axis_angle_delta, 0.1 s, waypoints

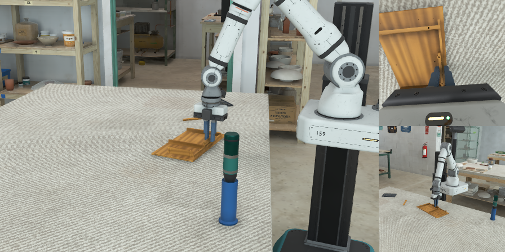R 213 -419 792, 0 0 -100, 5 100 0, 12. Base. Camera 1741 105 1335, -89 -35 -30, -37 93 1

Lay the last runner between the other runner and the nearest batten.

position: 0.0 0.1 0.0; rotation: 0.98 0.19 -0.02 0.2; gripper: 0.0
base: 0.0 0.0 0.0
